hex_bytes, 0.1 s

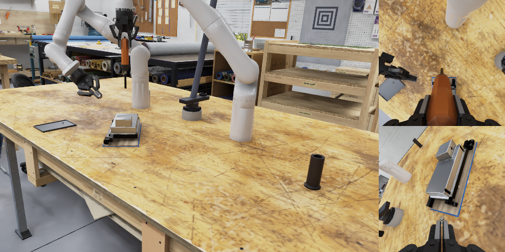R -410 317 1398, 75 53 -39, -65 65 -39, 2. L -290 87 1452, 0 100 0, 99 0 11, 32. Camera 1203, 1 31 95, 100 -5 0

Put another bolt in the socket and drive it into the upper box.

7D77BB8268538656ACFFF800800800800800800FEB
